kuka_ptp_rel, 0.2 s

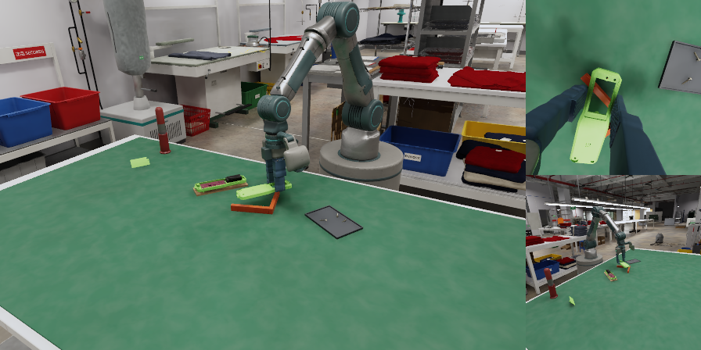R joints 14 25 107 8 46 17, 541 -103 60, 5 9 -99, 59 80 10, 41. Torso joints 14. Base. Camera 1448 383 588, -78 -47 -43, -50 86 -2

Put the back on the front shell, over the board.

PTP_REL {A1 4.30, A2 1.66, A3 -3.07, A4 -0.26, A5 1.71, A6 -3.53}
GRIP(37.7)
